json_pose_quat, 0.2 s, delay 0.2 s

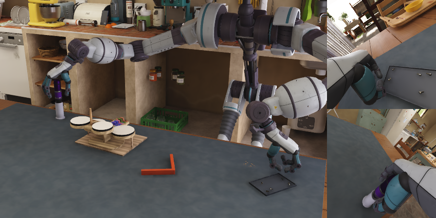R 582 -831 898, 3 -2 -100, 72 -70 3, 64, tips 21 16 153, 33 100 155, 9 100 154. L 661 327 787, 3 3 -100, 8 -100 -3, 0, tips 24 -45 133, 27 -72 136, 9 -54 93. Base. Camera 2017 472 1547, -84 -41 -37, -44 90 0
{"right": {"position": [0.582, -0.831, 0.898], "rotation": [0.014, 0.921, 0.389, 0.009], "gripper": 0.064, "thumb": [0.021, 0.016, 0.153], "index": [0.033, 0.100, 0.155], "middle": [0.009, 0.100, 0.154]}, "left": {"position": [0.661, 0.327, 0.787], "rotation": [0.013, -0.999, -0.041, -0.018], "gripper": 0.000, "thumb": [0.024, -0.045, 0.133], "index": [0.027, -0.072, 0.136], "middle": [0.009, -0.054, 0.093]}, "base": [0.000, 0.000, 0.000]}

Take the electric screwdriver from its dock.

{"right": {"position": [0.582, -0.830, 0.929], "gripper": 0.065}, "left": {"index": [0.027, -0.071, 0.136]}}
